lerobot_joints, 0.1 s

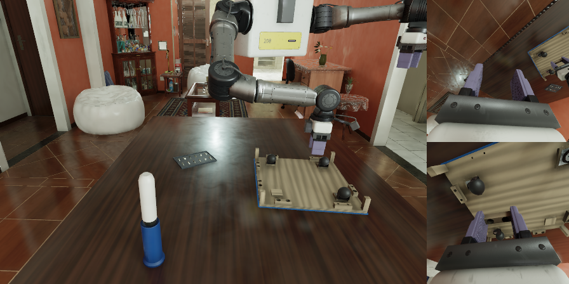R joints 54 24 -80 92 -122 85 7, 483 -73 106, -1 0 -100, 86 -51 -1, 46. L joints 102 61 -103 117 94 -86 -110, 453 299 368, 0 0 -100, 26 -97 0, 55. Torso joints 428. Base. Camera 1127 -677 466, -87 31 -39, 33 94 1
{"right_j1.pos": 54.2, "right_j2.pos": 24.1, "right_j3.pos": -80.4, "right_j4.pos": 92.0, "right_j5.pos": -122.2, "right_j6.pos": 85.3, "right_j7.pos": 7.4, "right_grip.pos": 49, "left_j1.pos": 102.2, "left_j2.pos": 61.4, "left_j3.pos": -102.6, "left_j4.pos": 117.5, "left_j5.pos": 94.5, "left_j6.pos": -85.9, "left_j7.pos": -109.8, "left_grip.pos": 59, "t1.pos": 427.6, "forward.pos": 0.0, "left.pos": 0.0, "turn_left.pos": 0.0}

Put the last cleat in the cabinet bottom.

{"right_j1.pos": 55.3, "right_j2.pos": 16.1, "right_j3.pos": -81.6, "right_j4.pos": 83.5, "right_j5.pos": -122.7, "right_j6.pos": 84.4, "right_j7.pos": 4.5, "right_grip.pos": 38, "left_j1.pos": 102.2, "left_j2.pos": 61.4, "left_j3.pos": -102.6, "left_j4.pos": 117.5, "left_j5.pos": 94.5, "left_j6.pos": -85.9, "left_j7.pos": -109.8, "left_grip.pos": 59, "t1.pos": 427.6, "forward.pos": 0.0, "left.pos": 0.0, "turn_left.pos": 0.0}
